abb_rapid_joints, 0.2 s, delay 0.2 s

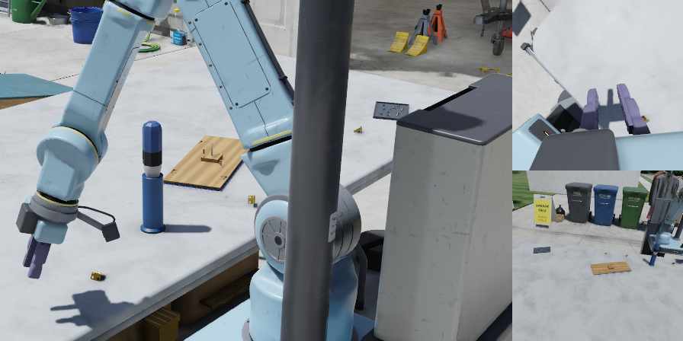R joints 4 28 30 135 -9 6 -36, 419 181 86, 16 30 -94, 89 -45 1, 26. Torso joints 455. Base. Camera -469 844 680, 55 -75 -37, -80 -60 4
MoveAbsJ [4.1,27.6,30.0,135.4,-8.6,6.0,-36.2], vmax, fine, tool0;
g_MoveTo 26.2;
Set_torso [454.7];
Set_base [0.0,0.0,0.0];

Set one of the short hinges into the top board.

MoveAbsJ [28.1,33.5,45.4,136.2,-8.7,10.3,-63.8], vmax, fine, tool0;
